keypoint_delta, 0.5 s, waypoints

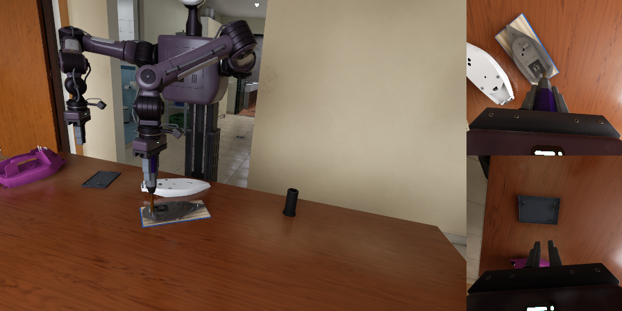R -564 322 973, 0 100 -1, 16 0 -99, 15. L -226 337 744, 0 100 0, -28 0 -96, 29. Base. Camera 493, 3 32 95, 100 -8 0

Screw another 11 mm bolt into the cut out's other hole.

R500500499 L500504500508500528492500473 B500500500
